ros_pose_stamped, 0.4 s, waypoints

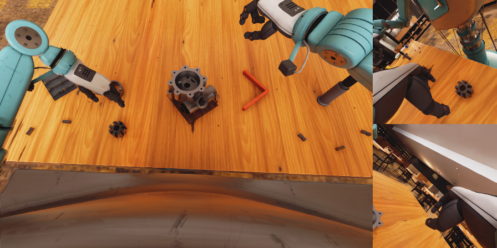R 529 -129 282, 47 33 -82, 67 47 57, 9, tips 15 30 124, 15 63 125, 6 44 74. L 391 252 124, 1 1 -100, 17 99 1, 47, tips 15 -4 124, 15 -89 126, 6 -44 74. Base. Head 3 66. Camera 122 3 593, 40 2 -92, 4 -100 0
right_pose: {position: {x: 0.5287, y: -0.1295, z: 0.2825}, orientation: {x: 0.440, y: 0.846, z: 0.266, w: 0.141}}
right_gripper: {position: 0.0087}
right_thumb: {thumb_x: 0.0153, thumb_y: 0.0299, thumb_z: 0.1244}
right_index: {index_x: 0.0155, index_y: 0.0634, index_z: 0.1253}
right_middle: {middle_x: 0.0061, middle_y: 0.0438, middle_z: 0.0744}
left_pose: {position: {x: 0.3912, y: 0.2523, z: 0.1243}, orientation: {x: 0.086, y: 0.996, z: 0.004, w: 0.006}}
left_gripper: {position: 0.0474}
left_thumb: {thumb_x: 0.0154, thumb_y: -0.0042, thumb_z: 0.1242}
left_index: {index_x: 0.0155, index_y: -0.0894, index_z: 0.1255}
left_middle: {middle_x: 0.0060, middle_y: -0.0437, middle_z: 0.0741}
base: {forward: 0.0000, left: 0.0000, turn_left: 0.000}
head: {pan: 0.044, tilt: 1.159}

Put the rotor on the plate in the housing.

right_pose: {position: {x: 0.5286, y: -0.1294, z: 0.2825}, orientation: {x: 0.440, y: 0.846, z: 0.266, w: 0.141}}
right_gripper: {position: 0.0088}
right_thumb: {thumb_x: 0.0151, thumb_y: 0.0299, thumb_z: 0.1244}
right_index: {index_x: 0.0154, index_y: 0.0634, index_z: 0.1252}
right_middle: {middle_x: 0.0061, middle_y: 0.0439, middle_z: 0.0738}
left_pose: {position: {x: 0.3621, y: 0.2529, z: 0.0993}, orientation: {x: 0.301, y: 0.954, z: 0.003, w: 0.003}}
left_gripper: {position: 0.0472}
left_thumb: {thumb_x: 0.0153, thumb_y: -0.0040, thumb_z: 0.1242}
left_index: {index_x: 0.0155, index_y: -0.0897, index_z: 0.1255}
left_middle: {middle_x: 0.0061, middle_y: -0.0438, middle_z: 0.0739}
